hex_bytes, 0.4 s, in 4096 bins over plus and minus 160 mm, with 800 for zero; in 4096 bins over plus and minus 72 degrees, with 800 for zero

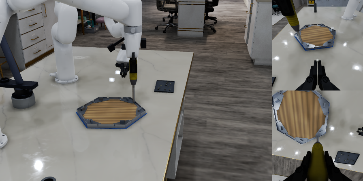R -19 435 1291, -1 100 -1, -2 1 100, 34. L -69 525 1464, -20 52 -83, -97 0 23, 2. Camera 620, -1 39 92, 100 2 0

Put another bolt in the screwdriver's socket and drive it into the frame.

7FE7FB7F3800800800FEF800800800800800800FE9
